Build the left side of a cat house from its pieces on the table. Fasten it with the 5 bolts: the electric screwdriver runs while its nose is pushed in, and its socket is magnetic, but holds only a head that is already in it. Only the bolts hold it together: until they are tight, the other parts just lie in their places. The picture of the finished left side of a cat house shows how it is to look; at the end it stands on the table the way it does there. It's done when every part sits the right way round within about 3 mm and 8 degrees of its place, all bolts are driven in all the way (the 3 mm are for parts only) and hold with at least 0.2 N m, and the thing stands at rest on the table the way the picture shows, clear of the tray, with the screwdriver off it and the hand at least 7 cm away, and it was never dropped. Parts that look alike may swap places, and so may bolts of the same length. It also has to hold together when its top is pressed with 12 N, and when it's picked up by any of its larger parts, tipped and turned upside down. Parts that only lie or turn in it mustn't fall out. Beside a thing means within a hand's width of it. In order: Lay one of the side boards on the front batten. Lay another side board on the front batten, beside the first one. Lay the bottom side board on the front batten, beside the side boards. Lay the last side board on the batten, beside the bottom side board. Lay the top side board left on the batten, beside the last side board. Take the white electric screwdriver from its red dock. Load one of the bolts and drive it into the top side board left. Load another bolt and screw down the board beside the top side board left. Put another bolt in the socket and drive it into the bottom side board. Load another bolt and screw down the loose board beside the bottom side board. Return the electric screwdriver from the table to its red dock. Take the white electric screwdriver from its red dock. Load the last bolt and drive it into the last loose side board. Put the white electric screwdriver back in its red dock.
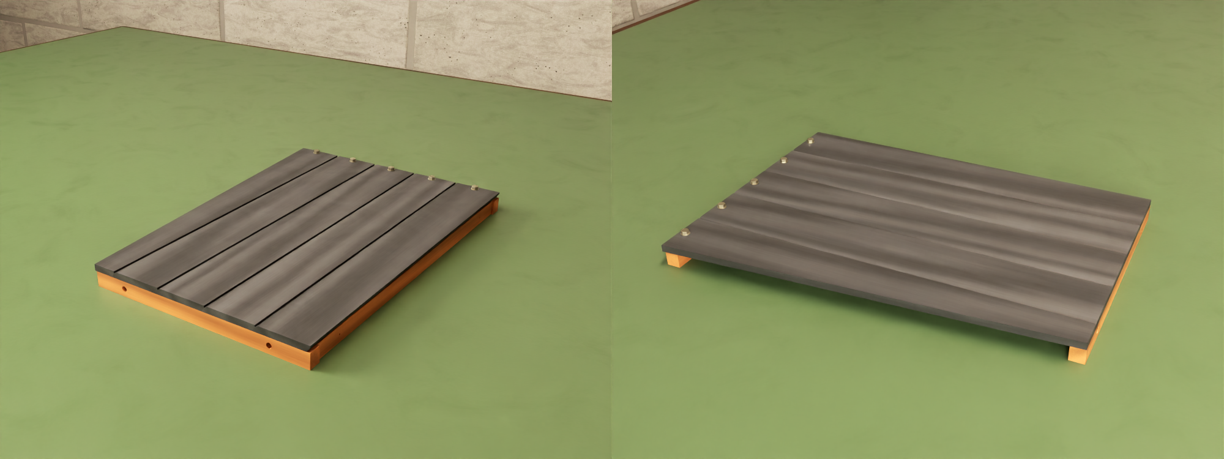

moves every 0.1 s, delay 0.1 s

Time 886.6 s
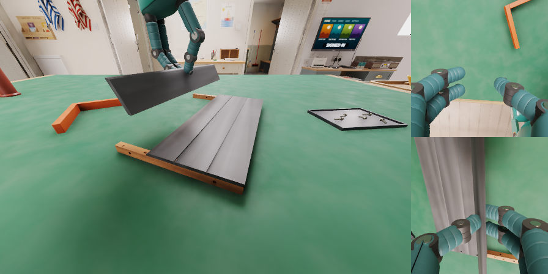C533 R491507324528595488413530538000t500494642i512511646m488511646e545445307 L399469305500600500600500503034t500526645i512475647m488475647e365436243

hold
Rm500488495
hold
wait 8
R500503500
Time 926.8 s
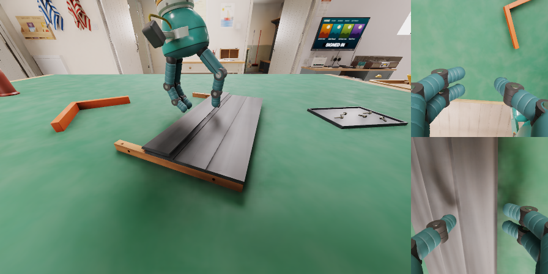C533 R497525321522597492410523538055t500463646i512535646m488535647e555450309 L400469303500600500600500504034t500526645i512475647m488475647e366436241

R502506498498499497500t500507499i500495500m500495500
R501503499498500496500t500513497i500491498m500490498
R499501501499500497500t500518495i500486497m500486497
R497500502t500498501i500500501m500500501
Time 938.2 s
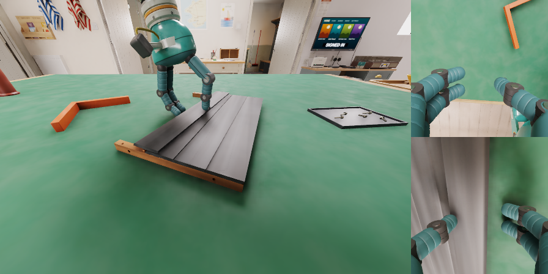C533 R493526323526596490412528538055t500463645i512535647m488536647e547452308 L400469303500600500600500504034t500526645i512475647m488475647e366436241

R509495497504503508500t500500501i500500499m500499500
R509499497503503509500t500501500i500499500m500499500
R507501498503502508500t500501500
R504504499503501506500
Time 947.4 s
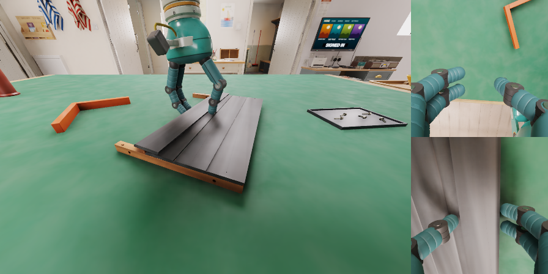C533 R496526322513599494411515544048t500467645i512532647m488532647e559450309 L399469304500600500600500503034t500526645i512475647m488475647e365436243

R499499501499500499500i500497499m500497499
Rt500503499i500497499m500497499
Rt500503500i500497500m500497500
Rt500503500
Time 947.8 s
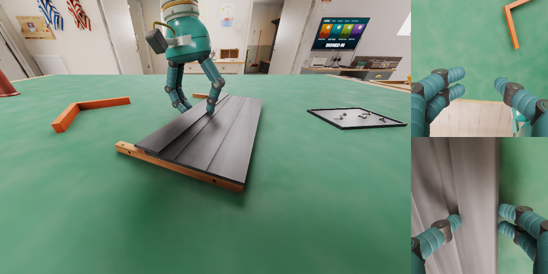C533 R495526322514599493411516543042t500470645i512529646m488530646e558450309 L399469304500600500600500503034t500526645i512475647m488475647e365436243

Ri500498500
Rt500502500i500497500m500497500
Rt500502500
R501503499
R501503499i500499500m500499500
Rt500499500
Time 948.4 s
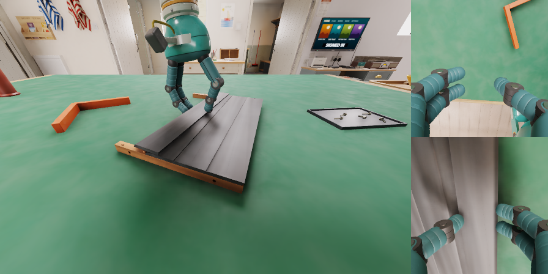C533 R495525322514599493411516543037t500473645i512527646m488527646e558450309 L399469304500600500600500503034t500526645i512475647m488475647e365436243

hold
hold
Ri500500501
hold
hold
Ri500500499
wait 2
Rt500502500i500498500
Rm500498500
Rt500502500i500497500
Ri500498500
Ri500499500m500499500
Rt500499501
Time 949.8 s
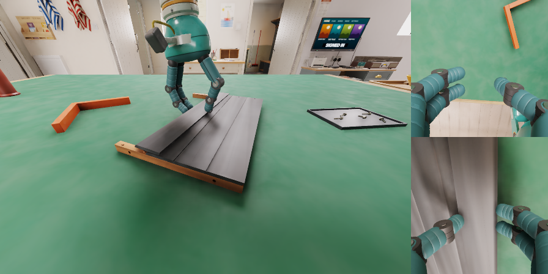C533 R495526322514599493411516543040t500472645i512528647m488528647e558450309 L399469304500600500600500503034t500526645i512475647m488475647e365436243

hold
hold
Ri500500501m500500501
hold
hold
Ri500499500m500499500
Ri500499499
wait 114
R500498500t500499500i500501500m500500499
R501492500i500500501
R500486501501501500500t500491500i500508500m500507500
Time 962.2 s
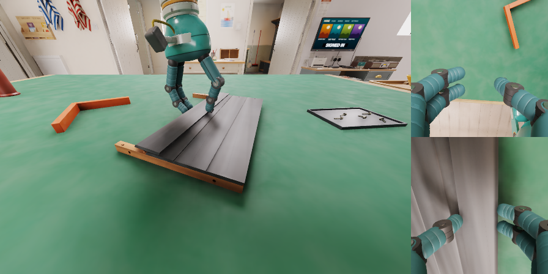C533 R496524322514599493411516543041t500471645i512529647m488528646e558449309 L399469304500600500600500503034t500526645i512475647m488475647e365436243

R499483501501503500500t500490500i500509500m500510500
R499487501502510499500
R500494501503519498500
R500499500504526497500t500498500i500502500e497493499
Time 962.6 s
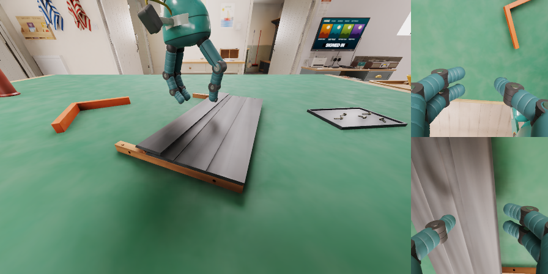C533 R495519322515599494419516557059t500462645i512537647m488537646e558446309 L399469304500600500600500503034t500526645i512475647m488475647e365436243

R500500500504531497500 Le500499499
R500499500505533497500
R500499500506533497500
R501502499505533497500
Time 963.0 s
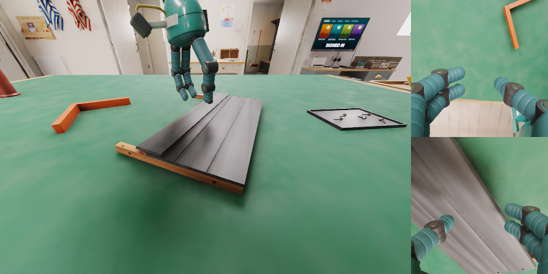C533 R496520322516598493456513589060t500461645i512538647m488538646e556444308 L399469304500600500600500503034t500526645i512475647m488475647e365436242

R500499500505533497500
R500499500505534497500
R499500499506534497500
R499500500506533497500e496493498
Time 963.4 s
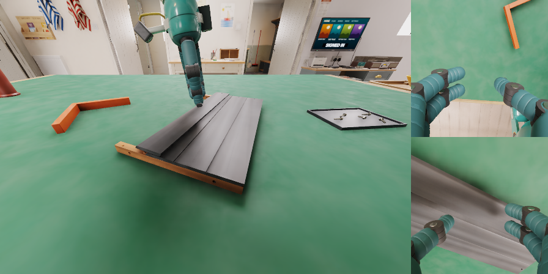C533 R496519322517598493505506600060t500461645i512538647m488538646e555443308 L399469304500600500600500503034t500526645i512475647m488475647e365436242

R500500500506533497500
R500500500506533497500
R500500499505533497500
R500500500505534497500e496493498
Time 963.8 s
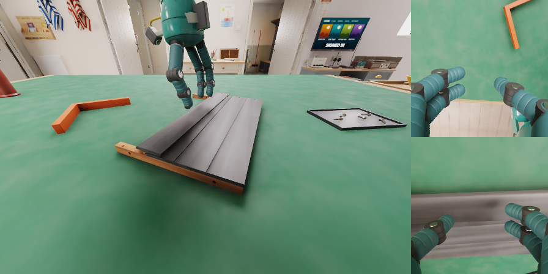C533 R495519322518598492552497585060t500461645i512538647m488538646e554440307 L399469304500600500600500503034t500526645i512475647m488475647e365436242

R501500500506534496500
R500500500506533496500
R500500500506533497500
R500500500507533497500
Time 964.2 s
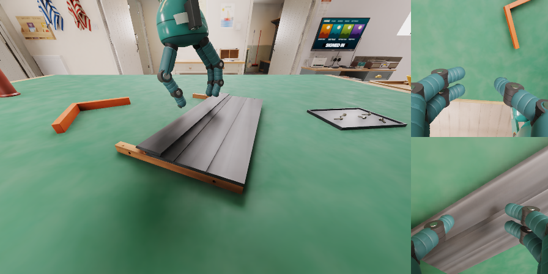C533 R496519322519598491587488549060t500461645i512538647m488538646e552438306 L399469304500600500600500503034t500526645i512475647m488475647e365436242

R500499499507533496500e495492497
R500499499506533496500
R500500500506533497500e495492497
R499500500505529497500e484475490
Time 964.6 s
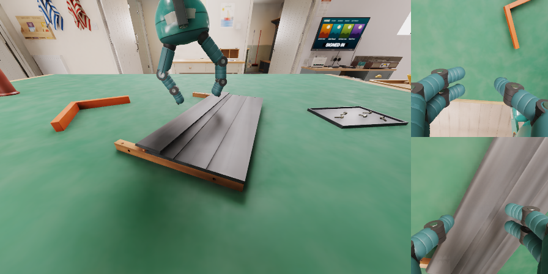C533 R496519321520598492598480501060t500461645i512538647m488538646e551434305 L400469303500600501600500504034t500526645i512475647m488475647e366436241

R500501499504522497500e469460481
R500500500504518498500e464459475
R501503500503517498500e466471476
R501509501503514499500e469485482
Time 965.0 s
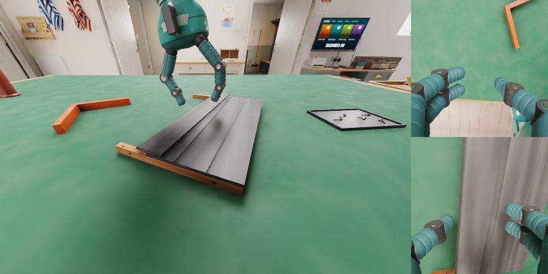C533 R496520321521597490593477470060t500461645i512538647m488538646e536420296 L399470304500600500600500503034t500526645i512475647m488475647e365436242

R500515501503511499500e474495488
R500516500
R500512500
R500507499e497503500
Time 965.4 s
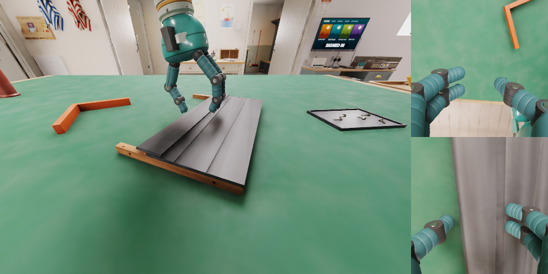C533 R496526322521597491589478460060t500461645i512538647m488538646e529420294 L399470304500600500600500503034t500526645i512475647m488475647e365436242

R500502499500500500500
hold
hold
hold
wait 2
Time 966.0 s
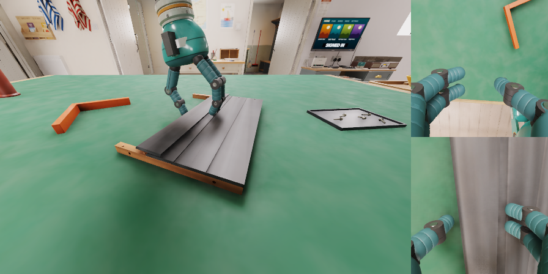C533 R496527321521597491589478460060t500461645i512538647m488538646e528420293 L399469304500600500600500503034t500526645i512475647m488475647e365436242

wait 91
Rt500502500i500498500m500498500
R501501501499500499500i500499500m500499500
R502502502499500498500t500507500i500495500m500495500
R502502501499500498500t500513498i500490499m500490499
R501503500t500518496i500486498m500486498
R500503500t500498500i500499500m500499500
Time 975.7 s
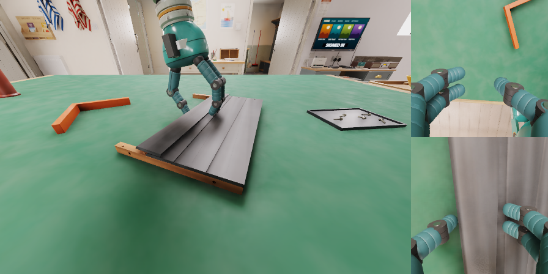C533 R496527322523597490588475460044t500470645i512531646m488531646e528421294 L399469304500600500600500503034t500526645i512475647m488475647e365436242

R500504500i500503501m500503501
Rt500492502i500505501
hold
R500500500m500502501
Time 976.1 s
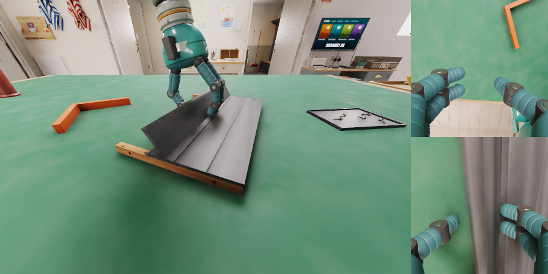C533 R496528322523597490588475460049t500466645i512532646m488532646e528422294 L399470304500600500600500503034t500526645i512475647m488475647e365436242

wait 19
Rm500501500
hold
hold
hold
hold
hold
hold
hold
hold
Rm500500499
Rm500499500
hold
hold
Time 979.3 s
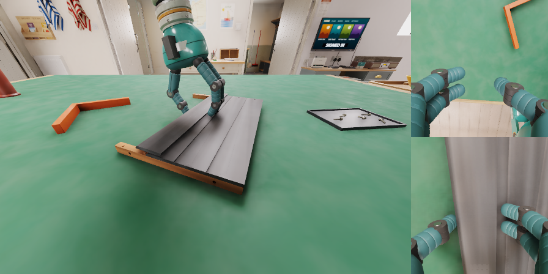C533 R496527322523597490588475460051t500465645i512533647m488533646e528422294 L399469304500600500600500503034t500526645i512475647m488475647e365436242

hold
hold
hold
hold
hold
Rm500501500
hold
hold
hold
Rm500499500
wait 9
Ri500500501
hold
hold
Rt500504500i500497500m500496500
R501501499499500498500i500496499m500497499
R501501499499500497500t500510498i500492498m500493499
R499500500499500498500t500516496i500487497m500488498
R496500501t500512497i500490498m500491498
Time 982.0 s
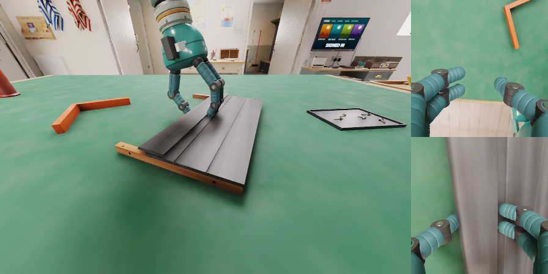C533 R497528322526596489588472461040t500472645i512528646m488529646e526423294 L399469304500600500600500503034t500526645i512475647m488475647e365436242

R495500501t500502500i500496500m500497500
R495500501t500497502i500499501m500499501
R496501502t500493502i500505501m500504501
R496501502500499500500t500498501i500500501m500500501
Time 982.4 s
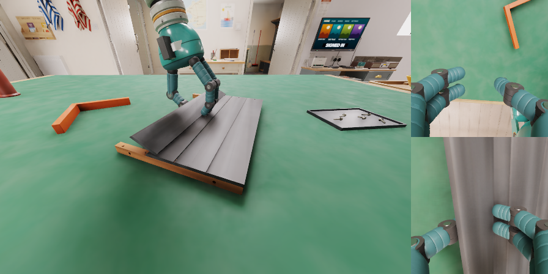C533 R495527322526596488587472461029t500477644i512523646m488524646e525424294 L399469304500600500600500503034t500526645i512475647m488475647e365436242

R496501502t500499501
R496501502t500494501i500505501m500505501
R500500500
Ri500506500m500506500
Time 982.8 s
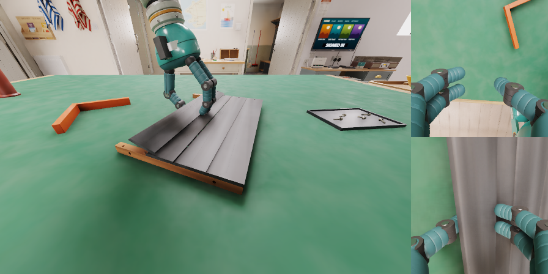C533 R493527323526596488588471461038t500473645i512527647m488528647e525425294 L399469304500600500600500503034t500526645i512475647m488475647e365436242

Ri500502500m500502500
hold
Ri500499500m500499500
hold
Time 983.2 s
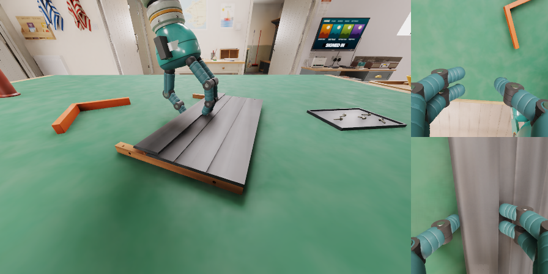C533 R494527323526596488588472461045t500469646i512531647m488531647e525424294 L399469304500600500600500503034t500526645i512475647m488475647e365436242

hold
R499501500i500499500m500499500
R498501501
R497501501
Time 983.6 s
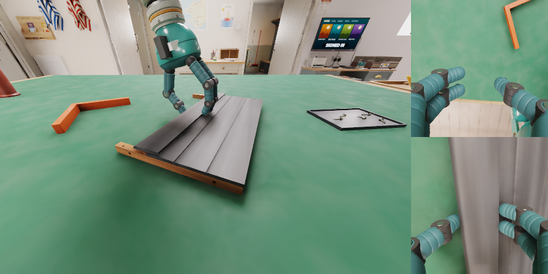C533 R493527323526596489588472461045t500469646i512530647m488530647e525425294 L399469304500600500600500503034t500526645i512475647m488475647e365436242

R496501501
R496500501500499499500
R496500502e499505502
R497500501
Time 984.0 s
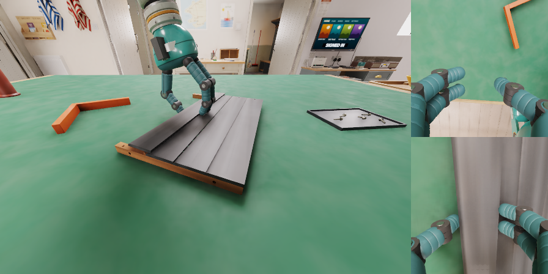C533 R492527323527596489588471462044t500469646i512530647m488530647e524426295 L399469304500600500600500503034t500526645i512475647m488475647e365436242

R499500501
hold
hold
hold
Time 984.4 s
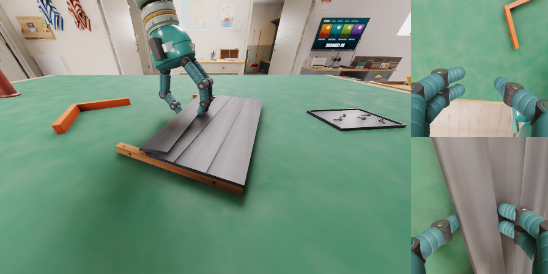C533 R491528324527596489588471462044t500469646i512530647m488530647e524427295 L399470304500600500600500503034t500526645i512475647m488475647e365436242

hold
Rm500499500
hold
Rm500498500
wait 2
Rm500498499
hold
Rt500501500
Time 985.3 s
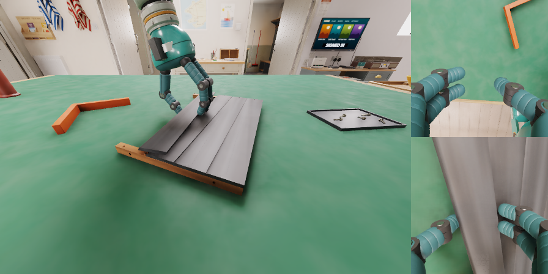C533 R491528324527596489588471462044t500469646i512530647m488529647e524427295 L399470304500600500600500503034t500526645i512475647m488475647e365436242

hold
Rm500499500
hold
hold
Rm500499500
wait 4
Rt500502499
hold
hold
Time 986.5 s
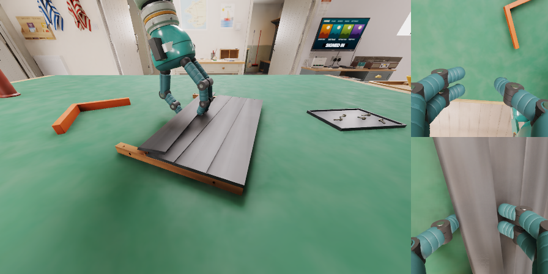C533 R491528324527596489588471462043t500470645i512530647m488529646e524427295 L399470304500600500600500503034t500526645i512475647m488475647e365436242

Rt500501500
hold
hold
hold
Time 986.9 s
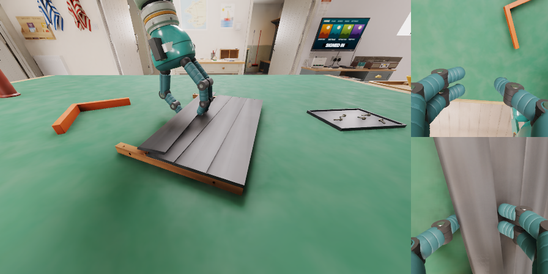C533 R491528324527596489588471462043t500470645i512530647m488530646e524427295 L399470304500600500600500503034t500526645i512475647m488475647e365436242

hold
Rt500500501
Rm500499501
hold
hold
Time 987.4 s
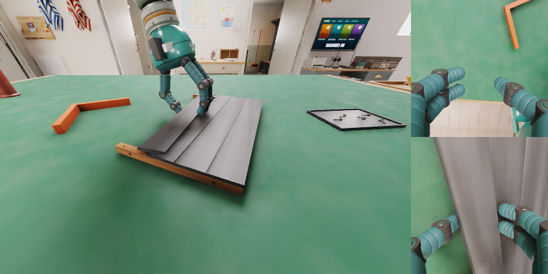C533 R491528324527596489588471462043t500469646i512530647m488530647e524427295 L399470304500600500600500503034t500526645i512475647m488475647e365436242

Rm500499500
Rt500500499
Rm500499499
hold
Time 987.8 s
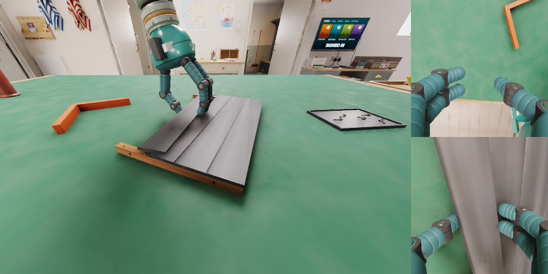C533 R491528324527596489588471462044t500469646i512530647m488530647e524427295 L399470304500600500600500503034t500526645i512475647m488475647e365436242

hold
hold
Rt500501500
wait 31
Rt500500501
hold
hold
